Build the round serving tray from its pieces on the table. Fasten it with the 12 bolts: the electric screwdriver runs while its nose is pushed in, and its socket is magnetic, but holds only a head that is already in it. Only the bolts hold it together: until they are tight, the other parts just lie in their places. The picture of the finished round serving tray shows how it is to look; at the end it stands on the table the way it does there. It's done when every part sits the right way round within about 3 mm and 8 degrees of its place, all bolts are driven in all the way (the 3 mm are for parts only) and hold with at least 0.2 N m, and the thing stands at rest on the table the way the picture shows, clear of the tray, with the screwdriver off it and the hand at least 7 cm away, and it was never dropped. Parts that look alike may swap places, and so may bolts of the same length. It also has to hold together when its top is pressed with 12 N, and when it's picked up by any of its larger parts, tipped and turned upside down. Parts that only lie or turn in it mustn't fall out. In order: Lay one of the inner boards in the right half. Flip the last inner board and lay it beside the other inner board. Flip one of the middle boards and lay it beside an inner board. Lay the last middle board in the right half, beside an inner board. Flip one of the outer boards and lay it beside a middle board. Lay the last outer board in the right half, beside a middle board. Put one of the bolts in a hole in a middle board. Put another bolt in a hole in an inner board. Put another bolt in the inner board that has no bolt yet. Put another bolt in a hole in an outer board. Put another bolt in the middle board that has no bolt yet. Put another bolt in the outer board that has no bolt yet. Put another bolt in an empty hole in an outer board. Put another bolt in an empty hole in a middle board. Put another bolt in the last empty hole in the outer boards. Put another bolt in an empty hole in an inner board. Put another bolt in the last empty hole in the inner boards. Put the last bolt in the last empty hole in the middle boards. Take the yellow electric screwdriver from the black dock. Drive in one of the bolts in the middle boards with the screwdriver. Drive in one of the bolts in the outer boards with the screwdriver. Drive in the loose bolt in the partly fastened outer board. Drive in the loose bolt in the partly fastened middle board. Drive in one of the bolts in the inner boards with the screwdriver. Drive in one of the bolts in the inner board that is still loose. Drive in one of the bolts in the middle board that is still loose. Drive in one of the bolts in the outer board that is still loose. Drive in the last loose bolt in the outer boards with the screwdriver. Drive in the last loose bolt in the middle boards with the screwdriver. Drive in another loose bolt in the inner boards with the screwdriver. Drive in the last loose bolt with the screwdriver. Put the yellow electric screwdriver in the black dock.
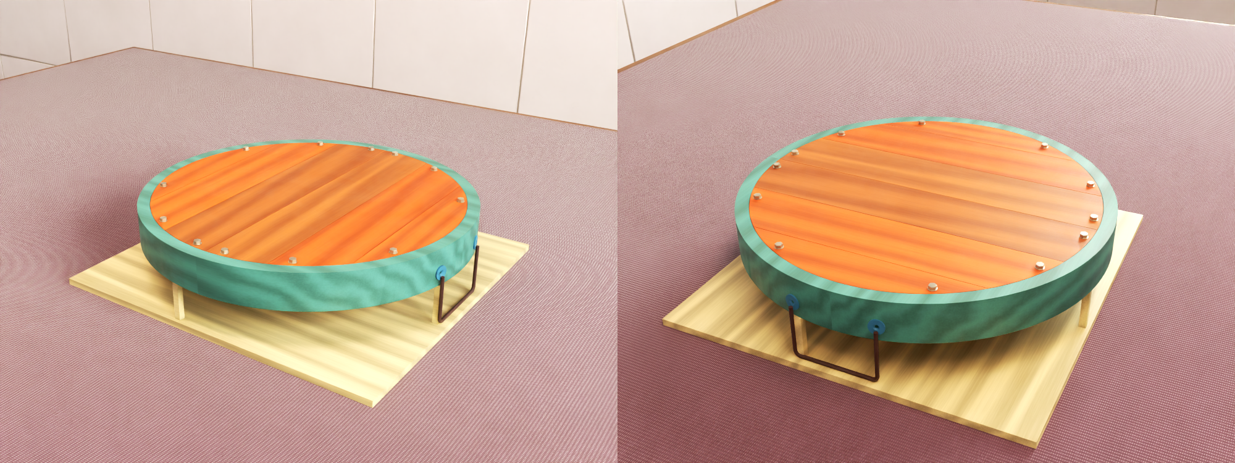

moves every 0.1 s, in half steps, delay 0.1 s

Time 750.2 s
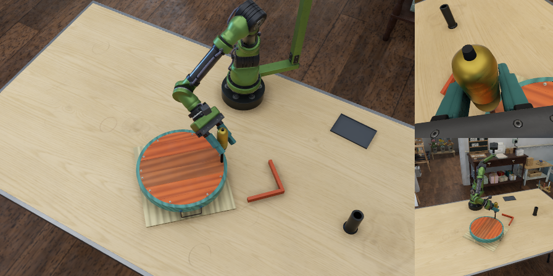C555 R519815455563550441431501427040e533738522

R502510501
hold
hold
hold
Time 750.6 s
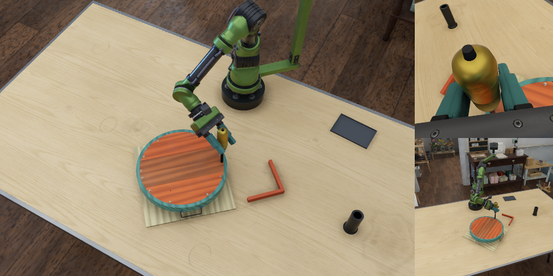C555 R519815455563550441431500427040e533738522

R502510501
hold
hold
R502510500
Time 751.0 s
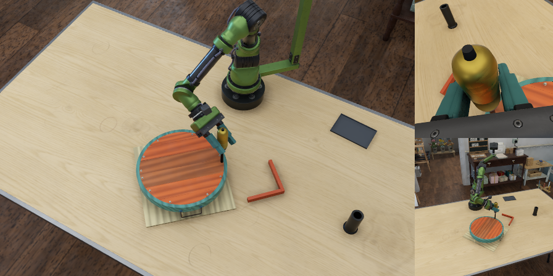C555 R519815455563550441431500427040e533738522

hold
R502510501
R502510501
hold
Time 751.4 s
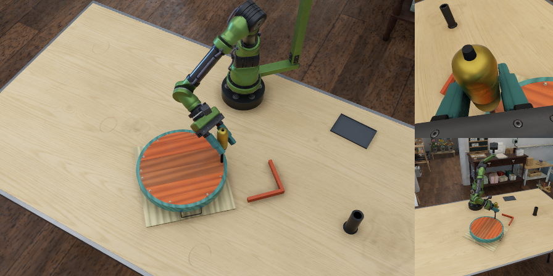C555 R519815455563550441431500427040e533738522

hold
hold
R502510501
hold
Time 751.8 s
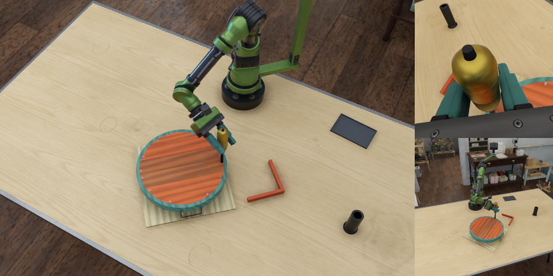C555 R519815455563550441431500427040e533738522

hold
R502510501
hold
hold
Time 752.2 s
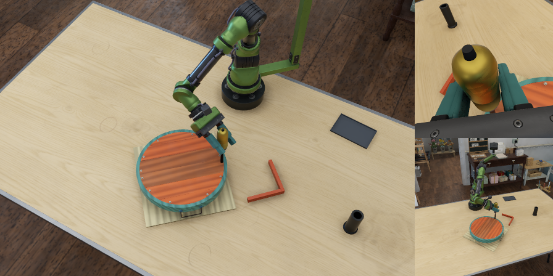C555 R519815455563550441431500427040e533738522

hold
R502510501
hold
hold
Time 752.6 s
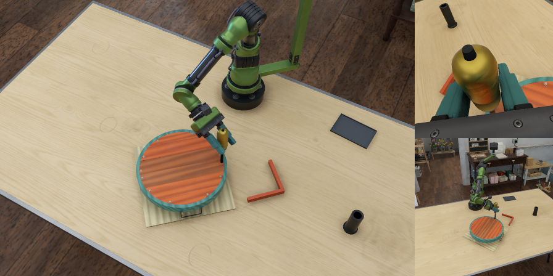C555 R519815455563550440431500427040e533738522

hold
R500510502
hold
R502510500
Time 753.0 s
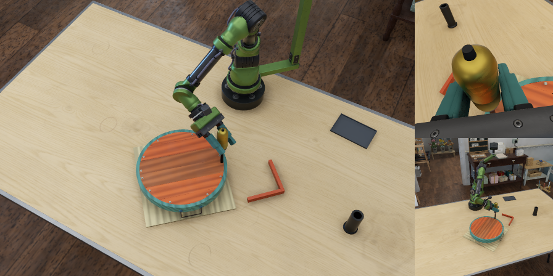C555 R519816455563549440431500427040e533738522

hold
hold
hold
hold
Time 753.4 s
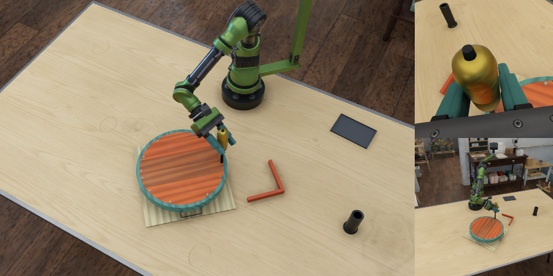C555 R519816455563550441431500427040e533738521

hold
R502510501
hold
hold
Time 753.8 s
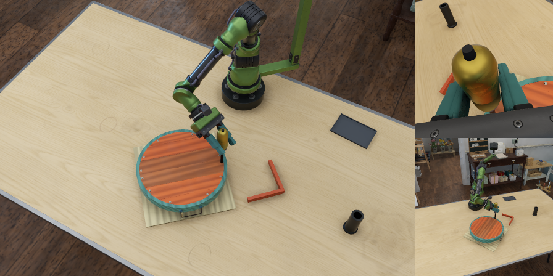C555 R519816455563550441431500427040e533738521

R502510500
hold
hold
hold
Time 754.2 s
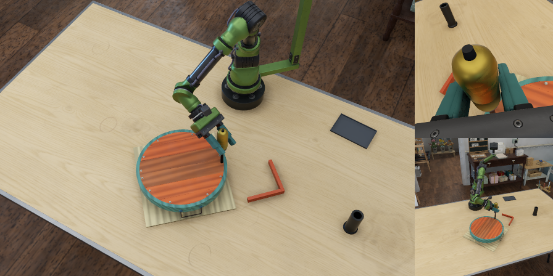C555 R519816455563550441431501427040e533738521

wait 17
R502508501
R502500501
R502492500
R500488500
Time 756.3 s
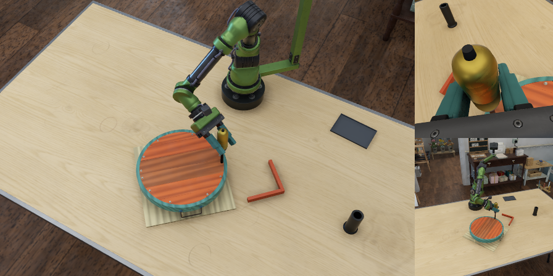C555 R519815455563550441431500427040e533738522

R500486500
hold
hold
hold
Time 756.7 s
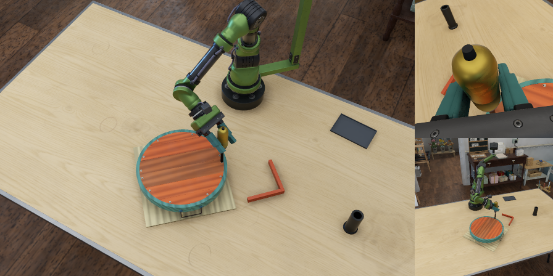C555 R519813455563550441431500427040e533737524

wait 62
R500496500
R502488500
R507480496
R526484488500496500500
R548490476500492500500
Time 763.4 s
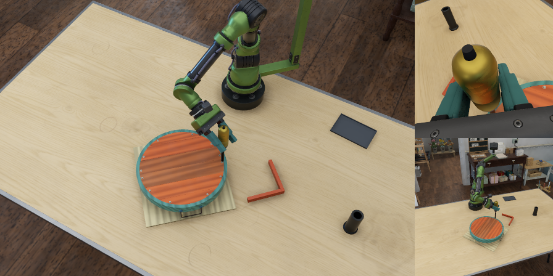C555 R520811455563550441432500427040e534736526

R570494467500490500500
R586496462500488500500
R596496461500488500500
R600494460500488500500
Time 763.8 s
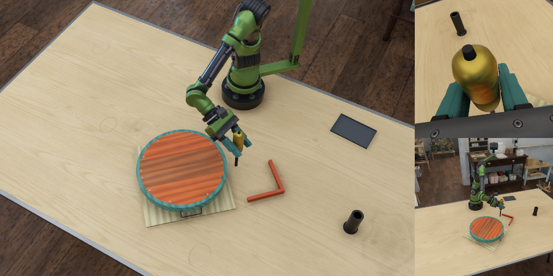C555 R536810447568550446438500422040e538736526

R601492458500488500500
R600490454500486500500
R598490454498486500500
R596490455498488500500
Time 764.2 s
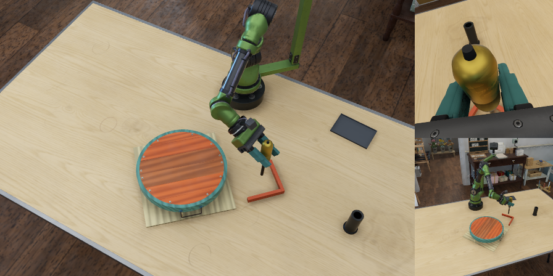C555 R555808439572550452445500417040e543737525

R597490457500488500500e541518474
R597490457500488500500
R596490455500488500500
R596488455500486500500
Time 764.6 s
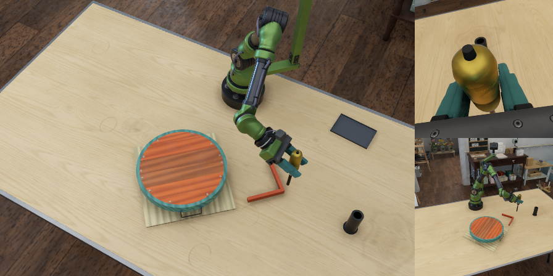C555 R576807430576551459453500412040e551741519

R597490457500486500500
R595494457498488499500
R595494457498488499500
R592494456500488500500
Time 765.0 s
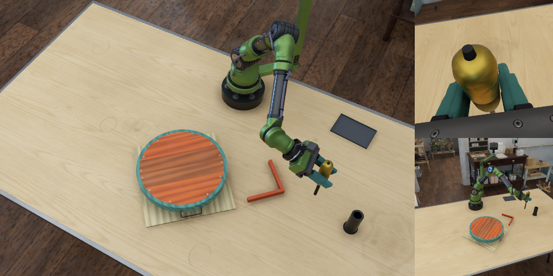C555 R597805421580550467462500407040e559748511

R592494456500488500500
R590494456498488500500
R580492463498490500500
R563496469500492498500
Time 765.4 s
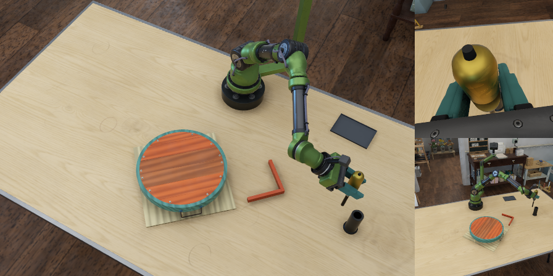C555 R617804412583551475471500404040e566758502

R538510479500496498500
R518528490
R505544495e512520491
R500558498
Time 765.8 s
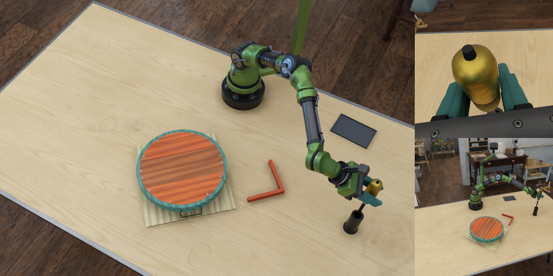C555 R627807408584550478475500403040e569766497

R498562499
R496562499
R496562499
R496558499
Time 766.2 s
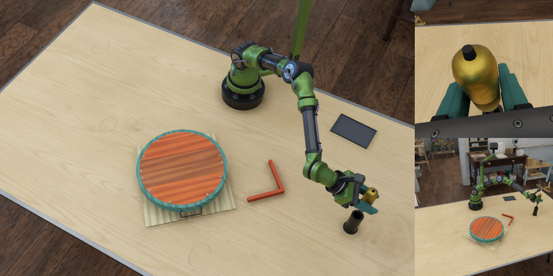C555 R627819408584550478475500403040e571771495

R500544500500498500500
R500532500
R502520500
R500514500
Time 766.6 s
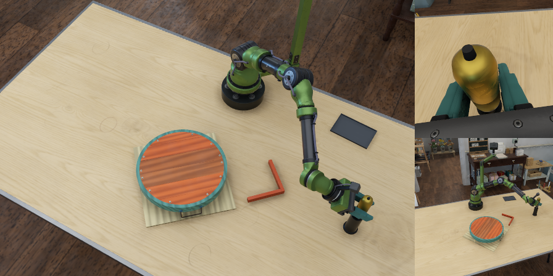C555 R627830407584550479476500403040e571775492

R500510500
R500510500
hold
R502504500
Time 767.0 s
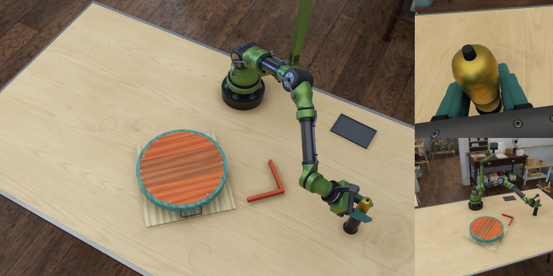C555 R627832408584550479476500403040e571776492

hold
hold
hold
hold
R502504500500500500526
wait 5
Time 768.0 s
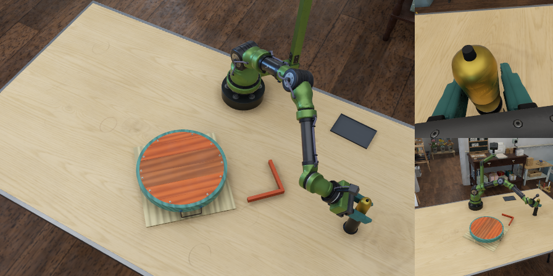C555 R627832408584550479476500403052e571776492

hold
R492498502
R484492504
R471482509
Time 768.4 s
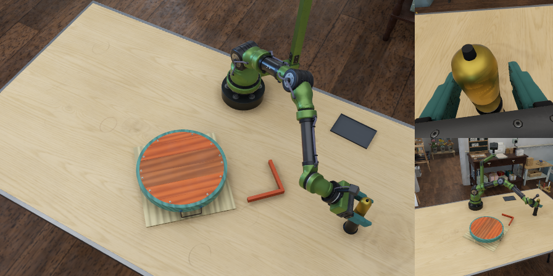C555 R626832408584550479476500403066e571775492

R460472511
R452470513
R450470514e487468513
R460476511
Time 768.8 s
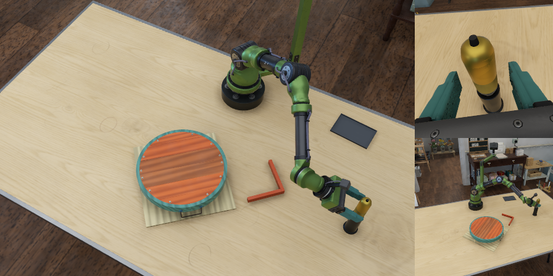C555 R619828410584550479476500403066e568769494

R475486508
R488494503
R496498501
hold
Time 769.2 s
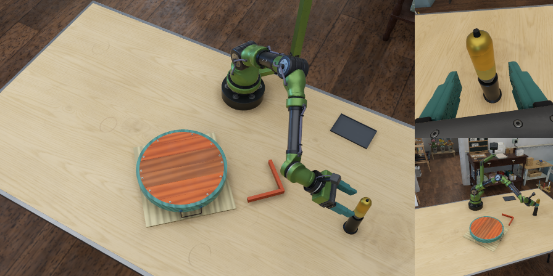C555 R613824412584550479476500403066e566766496

hold
hold
hold
hold
